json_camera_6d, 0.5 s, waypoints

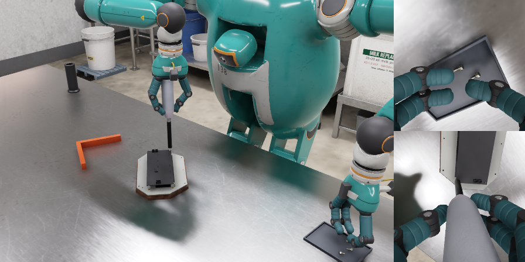R -73 -62 1074, -5 89 46, -97 6 -23, 18, tips 0 -17 143, 12 19 145, -12 17 145. L 309 219 834, -8 90 43, 15 44 -89, 10, tips 0 15 130, 12 -13 131, -12 -13 131. Base. Camera 608, -1 -88 -47
{"right": {"position": [-0.073, -0.062, 1.074], "rotation": [0.232, 0.453, -0.861, -0.971, 0.064, -0.228], "gripper": 0.018, "thumb": [0.000, -0.017, 0.143], "index": [0.012, 0.019, 0.145], "middle": [-0.012, 0.017, 0.145]}, "left": {"position": [0.309, 0.219, 0.834], "rotation": [0.985, 0.000, 0.172, 0.155, 0.437, -0.886], "gripper": 0.010, "thumb": [0.000, 0.015, 0.130], "index": [0.012, -0.013, 0.131], "middle": [-0.012, -0.013, 0.131]}, "base": [0.000, 0.000, 0.000]}

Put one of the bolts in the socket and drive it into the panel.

{"right": {"position": [-0.073, -0.062, 1.074], "rotation": [0.232, 0.453, -0.861, -0.971, 0.063, -0.229], "gripper": 0.004, "thumb": [0.000, 0.008, 0.131], "index": [0.012, -0.006, 0.134], "middle": [-0.012, -0.003, 0.136]}, "left": {"position": [0.309, 0.219, 0.834], "rotation": [0.985, 0.000, 0.172, 0.155, 0.437, -0.886], "gripper": 0.010, "thumb": [0.000, 0.015, 0.130], "index": [0.012, -0.013, 0.131], "middle": [-0.012, -0.013, 0.131]}, "base": [0.000, 0.000, 0.000]}
